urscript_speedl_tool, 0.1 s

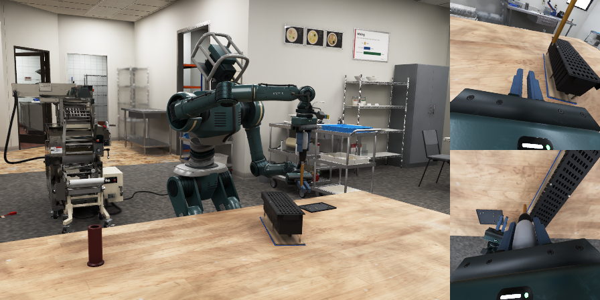R 308 205 1547, 0 100 0, -71 0 -71, 35. L 351 396 1657, 15 24 -96, -99 0 -16, 11. Base. Camera 502, 0 14 99, 100 -2 0

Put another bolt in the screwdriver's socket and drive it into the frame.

speedl(in_tool([0.065, 0.216, 0.018, 0.00, 0.00, 0.00]), a=5) # right
rq_move(255) # right
speedl(in_tool([-0.081, -0.039, -0.056, -0.43, -1.23, 0.18]), a=5) # left
rq_move(231) # left
set_base([0.000, 0.000, 0.00])
